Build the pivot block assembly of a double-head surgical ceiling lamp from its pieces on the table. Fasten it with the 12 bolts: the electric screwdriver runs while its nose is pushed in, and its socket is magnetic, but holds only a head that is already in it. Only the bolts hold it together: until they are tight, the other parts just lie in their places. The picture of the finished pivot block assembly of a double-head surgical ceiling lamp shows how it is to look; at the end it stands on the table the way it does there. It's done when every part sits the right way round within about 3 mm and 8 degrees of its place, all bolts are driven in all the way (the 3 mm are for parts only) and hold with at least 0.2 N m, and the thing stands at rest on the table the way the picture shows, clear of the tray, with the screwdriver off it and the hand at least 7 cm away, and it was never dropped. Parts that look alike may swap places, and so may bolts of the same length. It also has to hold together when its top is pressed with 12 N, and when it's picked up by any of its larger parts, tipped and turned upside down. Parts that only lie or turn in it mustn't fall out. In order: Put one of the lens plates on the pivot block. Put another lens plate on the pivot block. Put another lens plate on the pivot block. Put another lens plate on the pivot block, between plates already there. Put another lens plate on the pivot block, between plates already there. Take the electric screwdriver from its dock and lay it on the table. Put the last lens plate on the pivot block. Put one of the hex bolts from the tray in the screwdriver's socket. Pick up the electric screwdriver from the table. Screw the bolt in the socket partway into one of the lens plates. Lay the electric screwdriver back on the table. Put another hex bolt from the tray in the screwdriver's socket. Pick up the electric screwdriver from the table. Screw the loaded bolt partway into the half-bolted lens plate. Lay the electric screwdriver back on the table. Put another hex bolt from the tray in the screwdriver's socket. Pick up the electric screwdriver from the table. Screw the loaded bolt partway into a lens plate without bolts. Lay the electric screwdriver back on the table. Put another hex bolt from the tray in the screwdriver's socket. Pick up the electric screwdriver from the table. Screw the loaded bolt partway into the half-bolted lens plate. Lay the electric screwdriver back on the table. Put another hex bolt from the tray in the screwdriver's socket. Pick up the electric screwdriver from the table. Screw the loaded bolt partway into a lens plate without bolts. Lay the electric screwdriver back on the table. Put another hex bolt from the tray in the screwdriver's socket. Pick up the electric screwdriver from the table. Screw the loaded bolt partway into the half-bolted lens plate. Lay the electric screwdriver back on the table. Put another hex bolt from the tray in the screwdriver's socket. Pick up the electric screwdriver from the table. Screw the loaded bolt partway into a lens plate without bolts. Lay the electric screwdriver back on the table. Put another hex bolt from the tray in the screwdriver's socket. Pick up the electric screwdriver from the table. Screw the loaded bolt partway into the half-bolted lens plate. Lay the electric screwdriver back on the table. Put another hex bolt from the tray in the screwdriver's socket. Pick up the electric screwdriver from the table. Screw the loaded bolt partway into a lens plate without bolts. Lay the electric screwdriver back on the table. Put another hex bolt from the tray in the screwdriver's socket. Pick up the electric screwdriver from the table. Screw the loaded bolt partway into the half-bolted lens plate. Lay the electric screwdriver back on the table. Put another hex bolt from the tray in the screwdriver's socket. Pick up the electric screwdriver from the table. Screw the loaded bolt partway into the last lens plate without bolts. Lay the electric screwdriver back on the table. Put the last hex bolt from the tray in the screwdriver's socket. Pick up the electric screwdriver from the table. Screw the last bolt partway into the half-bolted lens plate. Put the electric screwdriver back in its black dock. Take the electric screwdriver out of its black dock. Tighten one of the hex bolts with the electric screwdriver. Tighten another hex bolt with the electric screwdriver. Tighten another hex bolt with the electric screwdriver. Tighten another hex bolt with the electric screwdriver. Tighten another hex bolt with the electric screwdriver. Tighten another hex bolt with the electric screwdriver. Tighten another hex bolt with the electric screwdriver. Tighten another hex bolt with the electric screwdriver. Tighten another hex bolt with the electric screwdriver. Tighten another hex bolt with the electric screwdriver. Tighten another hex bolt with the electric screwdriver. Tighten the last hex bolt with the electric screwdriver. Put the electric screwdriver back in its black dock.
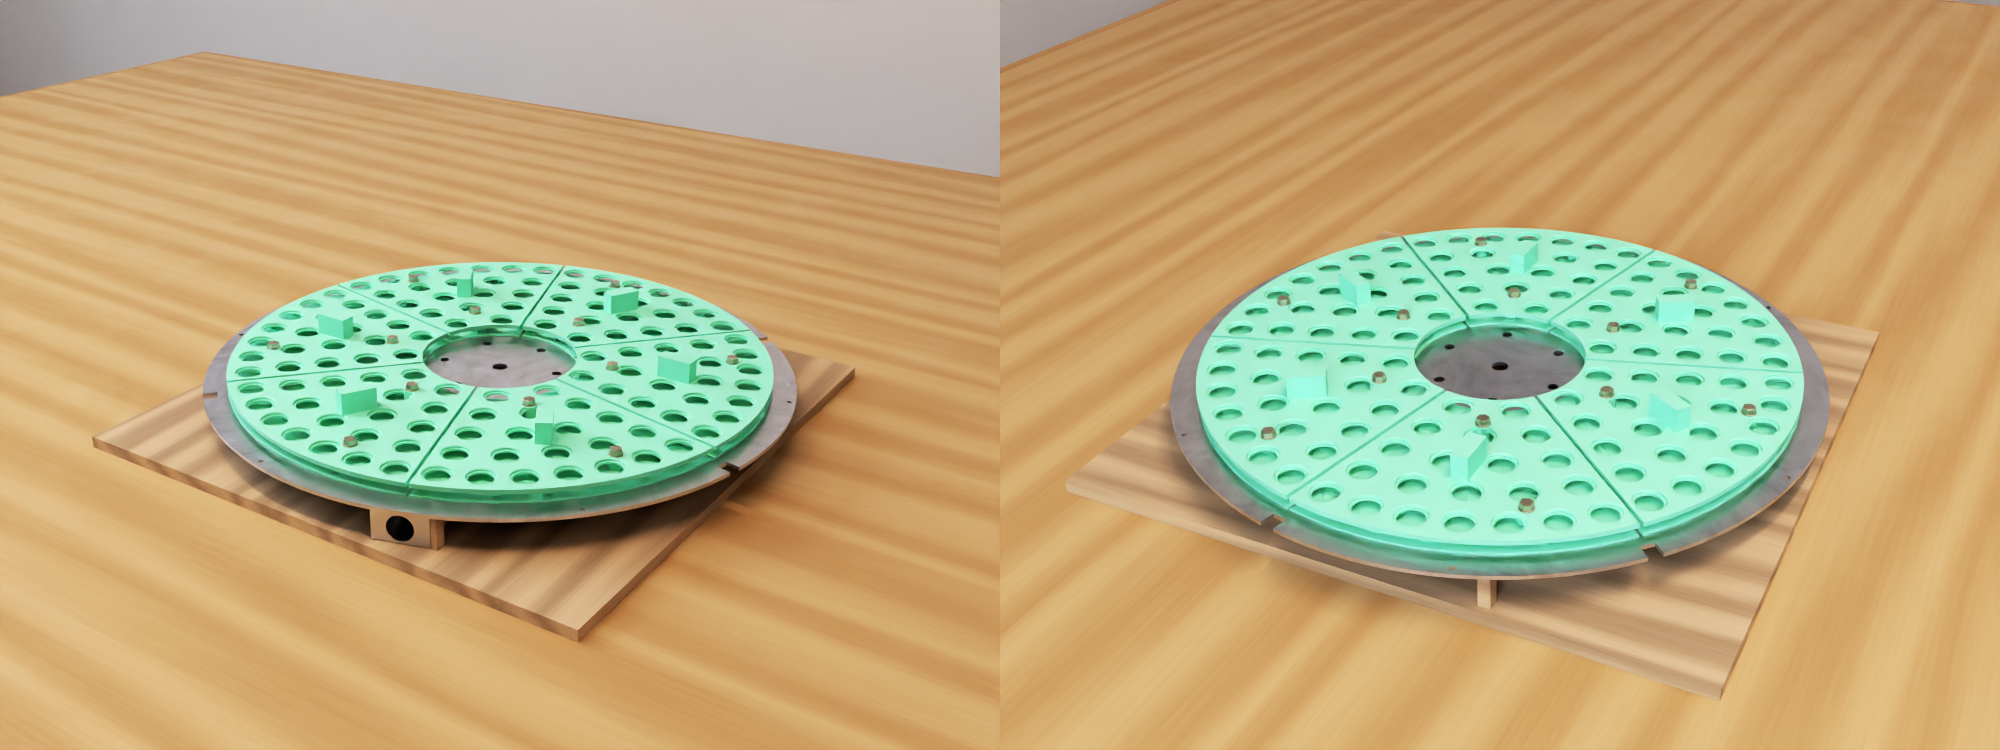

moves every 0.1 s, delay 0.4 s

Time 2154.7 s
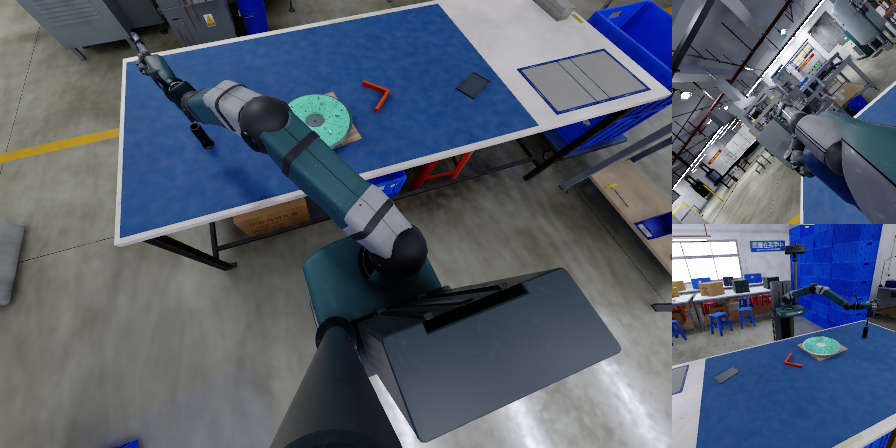C569 R355606412400495504504497600000t565595580i521542574m505542576e469578329

R500527499
R501527499
R501522500
R501516500
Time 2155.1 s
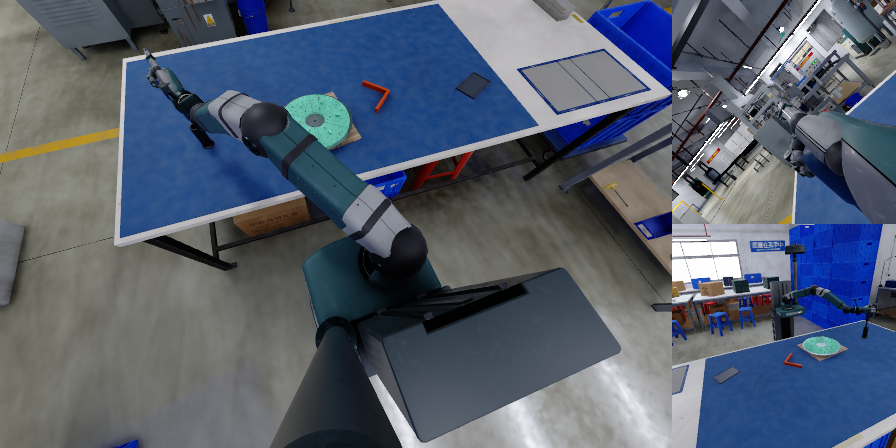C569 R356617412400496504504498600000t565595580i521542574m505542576e468582330

R500508500
R500502500
hold
hold
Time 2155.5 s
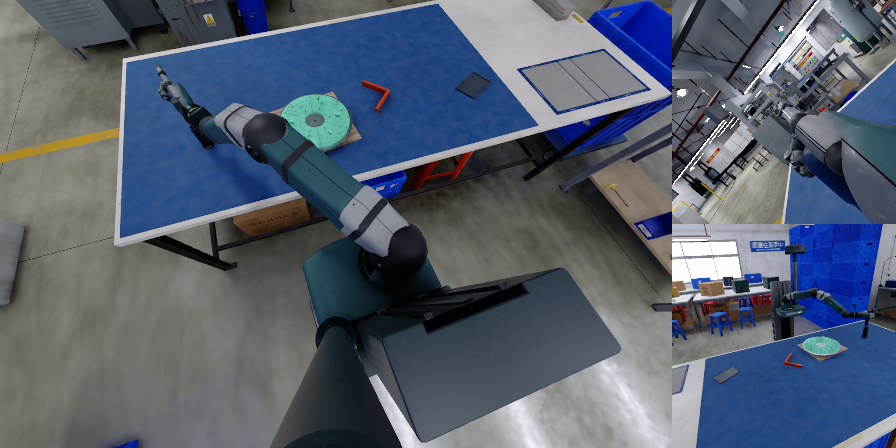C569 R356627411400496504504498600000t565595580i521542574m505542576e466589331

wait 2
R500502499
R500504499
R500505500
R501503500
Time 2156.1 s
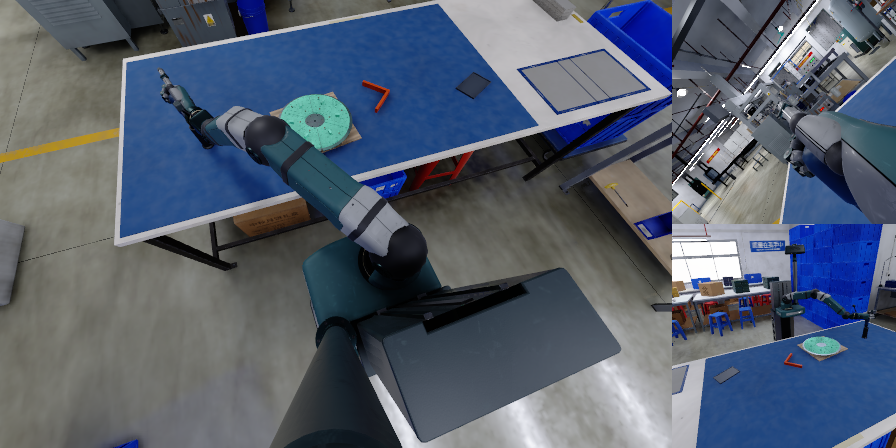C569 R356629411400496504504498600000t565595580i521542574m505542576e466591331

R501504500
R500506500
R500500500
hold
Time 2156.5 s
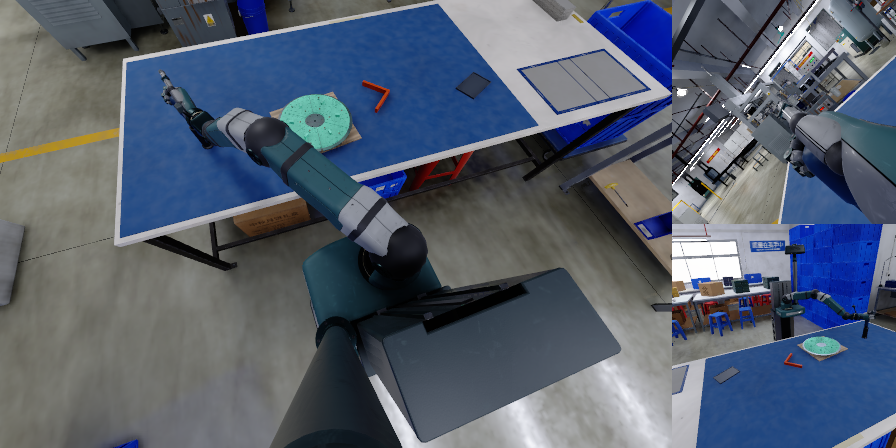C569 R356630411400496504504498600000t565595580i521542574m505542576e466592332

hold
hold
hold
hold
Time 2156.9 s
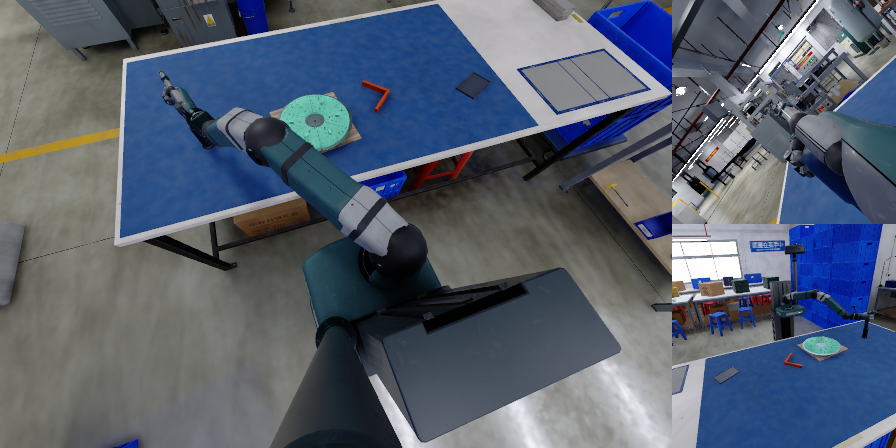C569 R356630411400497504504498600000t565595580i522542574m505542576e466592331

hold
R500500500500500501500i500501498m500501498
Ri500510514m500510516
Ri501528526m500532532
Ri504535527m500535530
R500500499501500501500i503526516m500529518
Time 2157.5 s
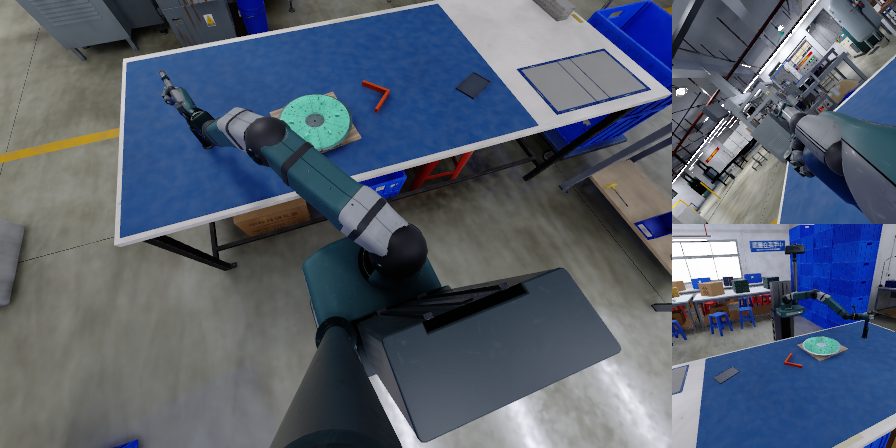C569 R356630411400496504504498600000t565595580i522542574m505542576e466592332

Ri499513506m500514506
R500500500500500500500i499507502m500509502
Rm500506501
hold
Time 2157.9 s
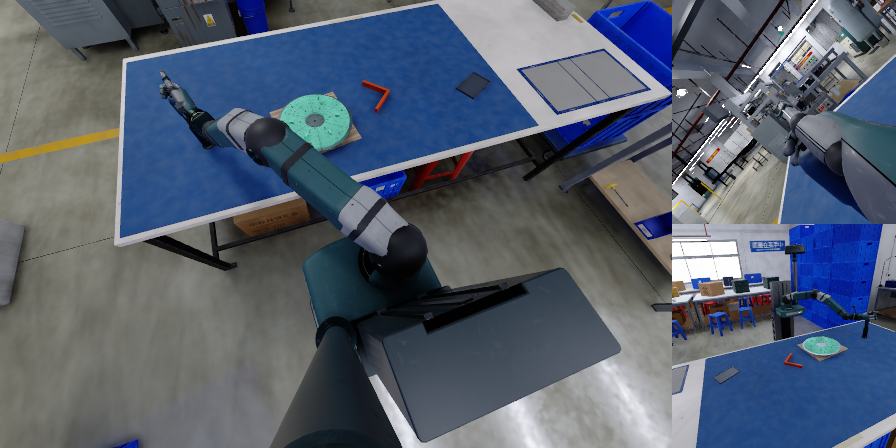C569 R356630411400496504504498600000t564596580i524569602m505571607e466592331

hold
hold
hold
hold
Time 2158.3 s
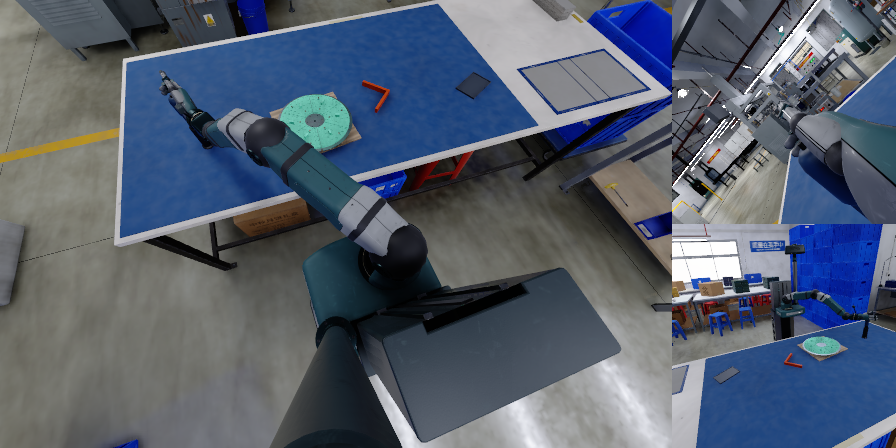C569 R356630411400495504504497600000t564596580i523580605m505583611e466592332

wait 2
R501500500
R505500503500501500500
R509500506
R513500509500502500500
R516500511500502500500
R520500513500503500500
R522499515500503500500
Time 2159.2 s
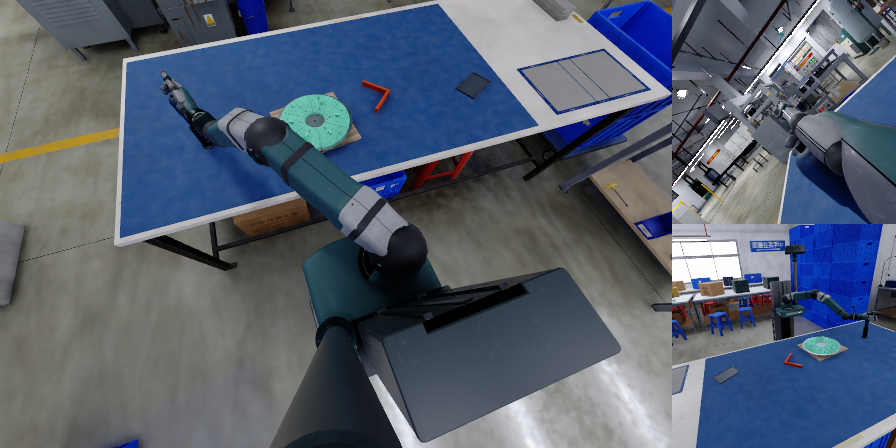C569 R357630412400495505505497600000t564596580i523580605m505584611e466592332

R523499516500504500500
R522501516500504500500
R516501512
R511500508500502500500
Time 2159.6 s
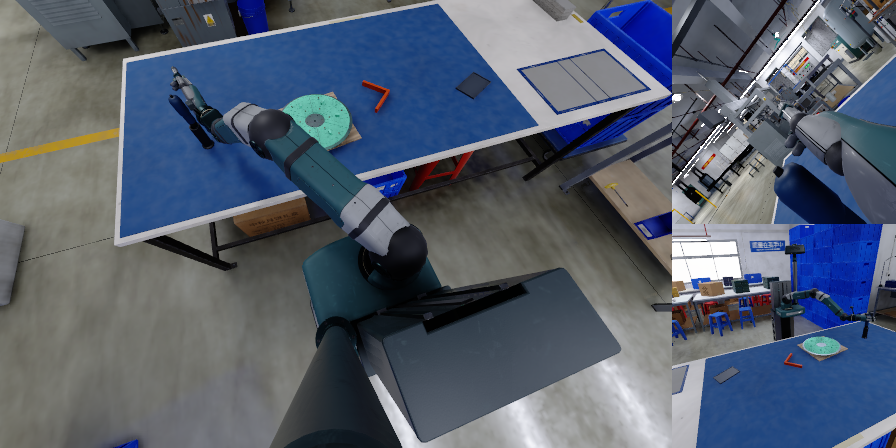C569 R364630417401495509509497600000t564596580i523580605m505584611e468589334

R505499504
R502500502
hold
hold
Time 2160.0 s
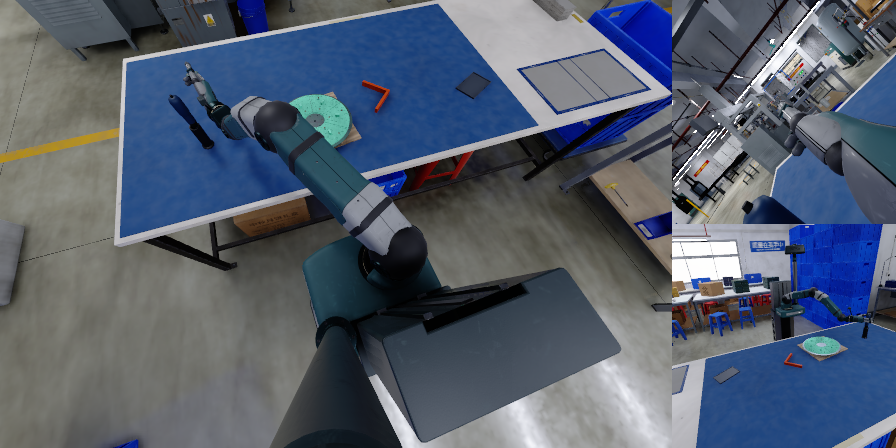C569 R372631423401495513513497599000t564596580i523580605m505584611e471587336

hold
hold
hold
hold
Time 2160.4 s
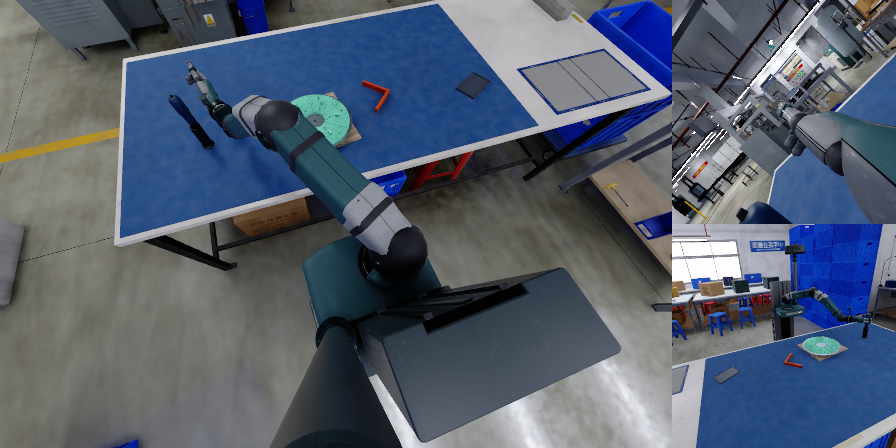C569 R373631424401495514514497599000t564596580i523580605m505584611e472586336

hold
hold
hold
hold
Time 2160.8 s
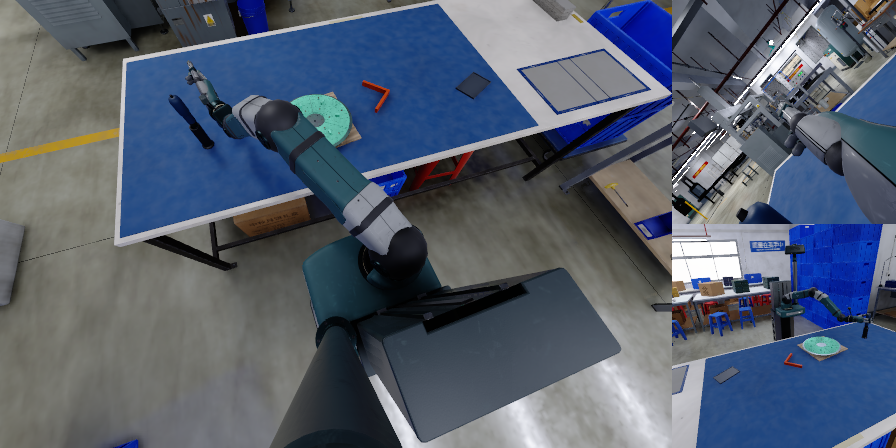C569 R373631424401495514514497599000t564596580i523580605m505584611e472586336

hold
hold
hold
hold
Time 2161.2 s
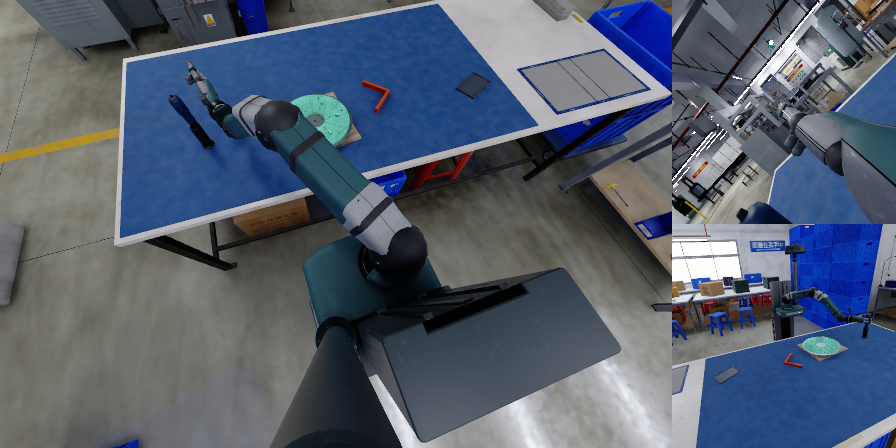C569 R373631424401495514514497599000t564596580i523580605m505584611e472586336

done
